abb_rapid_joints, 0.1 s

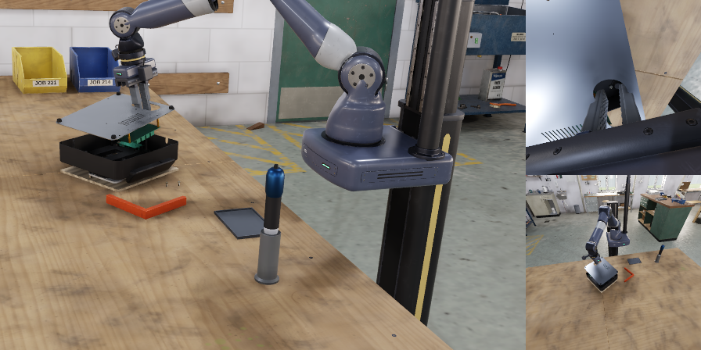R joints 28 58 53 -3 81 -151, 543 -266 160, -20 5 -98, -82 -56 14, 19. Torso joints 515. Base. Camera 997 1579 664, -38 -86 -33, -92 38 8
MoveAbsJ [27.7,58.2,53.0,-2.7,80.8,-150.6], vmax, fine, tool0;
g_MoveTo 18.9;
Set_torso [515.3];
Set_base [0.0,0.0,0.0];

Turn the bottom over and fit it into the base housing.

MoveAbsJ [28.2,58.3,54.8,-3.7,79.6,-150.6], vmax, fine, tool0;
g_MoveTo 35.8;
Set_base [0.0,-0.1,0.0];
